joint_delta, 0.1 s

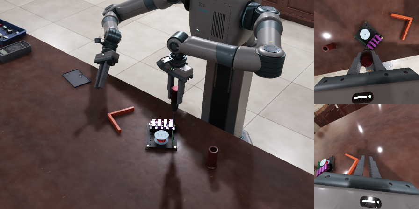R joints 16 61 -29 130 -143 50 -114, 594 -289 103, 73 34 -58, 4 -88 -47, 18. L joints 96 33 -92 111 -84 89 74, 549 118 200, 0 0 -100, -8 -100 0, 37. Torso joints 664. Base. Camera 1709 943 1217, -63 -50 -60, -63 77 2

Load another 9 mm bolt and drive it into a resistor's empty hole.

R530485516478529581570500 L500500500500501500501490 B500500500
